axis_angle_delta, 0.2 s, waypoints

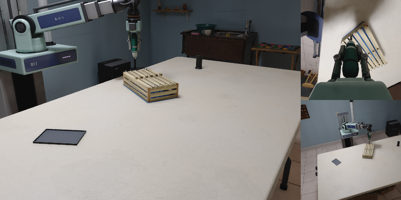R 499 299 198, -2 2 -100, 90 43 -1, 30. Base. Camera 1405 -873 449, -53 77 -35, 82 57 -1

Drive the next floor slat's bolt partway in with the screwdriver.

position: 0.0 0.0 -0.3; rotation: -0.88 0.47 -0.01 0.3; gripper: 0.0
base: 0.0 0.0 0.0
